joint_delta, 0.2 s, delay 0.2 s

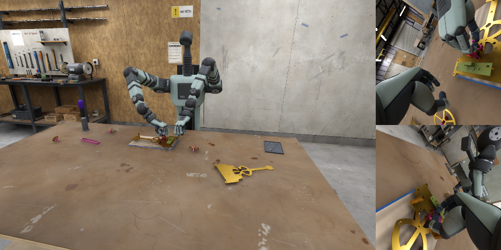R joints 122 32 26 95 -6 -29 -96, 529 -133 45, 13 10 -99, 11 99 11, 0, tips 15 30 90, 16 45 92, 5 37 56, -8 35 50. L joints 131 -11 23 94 6 9 -21, 585 -23 72, 21 6 -98, -80 59 -13, 8, tips 15 -25 91, 15 -54 92, 5 -36 62, -8 -34 55. Torso joints 605. Base. Camera 1648 56 526, -94 -3 -34, -3 100 0

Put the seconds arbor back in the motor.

R489483496459478421458500t500503499i501496498m500500500r500500500 L500500500500500500500501t500501500i501501500m500500500r500500500 B500500500
